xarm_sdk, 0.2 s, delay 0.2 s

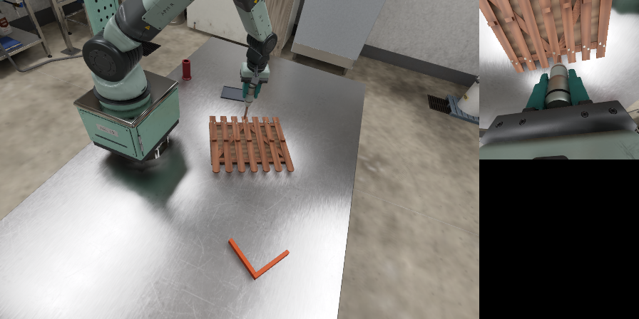R 319 269 184, -6 11 -99, -89 -46 0, 33. Camera 527 -560 773, -16 64 -75, 92 37 12
arm.set_servo_cartesian([319.0, 268.6, 183.7, 179.9, 7.0, -62.3])
arm.set_gripper_position(302)

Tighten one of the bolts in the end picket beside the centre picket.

arm.set_servo_cartesian([324.4, 288.6, 188.8, 180.2, 0.7, -62.4])
arm.set_gripper_position(212)
